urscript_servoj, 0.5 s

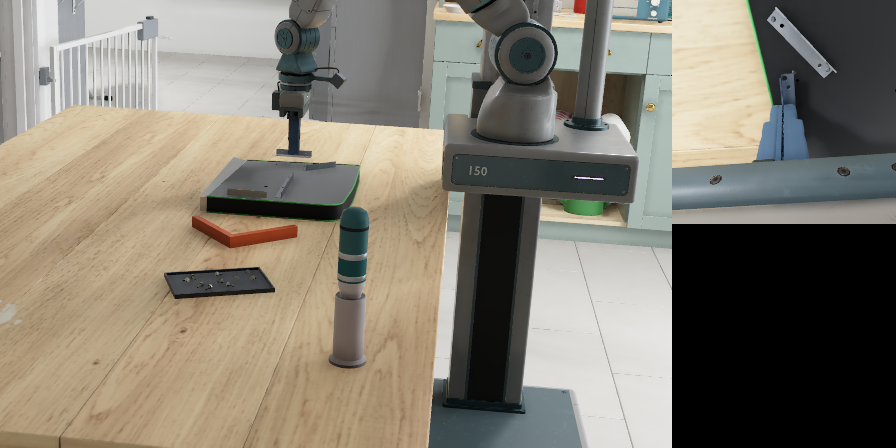R joints 85 37 -20 118 25 29 -32, -26 -430 64, -1 0 -100, 100 -1 -1, 0. Torso joints 506. Base. Camera 2161 -149 581, -95 -8 -29, -10 99 4
servoj([1.4796, 0.6481, -0.3472, 2.0633, 0.4322, 0.4994, -0.5642])
rq_move(255)
set_torso([0.506])
set_base([0.000, 0.000, 0.0000])

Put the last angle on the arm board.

servoj([1.4862, 0.6570, -0.3377, 2.0628, 0.4406, 0.4886, -0.5695])
set_base([0.000, 0.000, -0.0001])
